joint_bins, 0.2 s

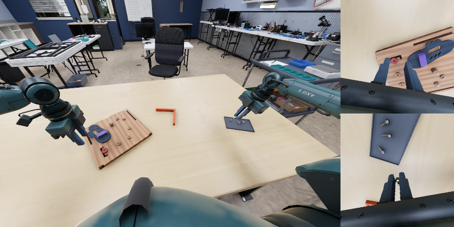R joints 69 77 -71 85 -79 80 87, 456 -450 97, 11 27 -96, -98 -13 -15, 11. L joints 100 57 -102 108 94 -85 140, 442 261 132, 0 0 -100, 100 -1 0, 32. Torso joints 321. Base. Head -12 42. Camera 111 -17 496, 73 -16 -67, -21 -98 0

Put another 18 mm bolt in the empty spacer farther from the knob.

123 123 132 145 132 113 107 0 128 128 128 128 128 128 128 74 128 128 128 128 128 128
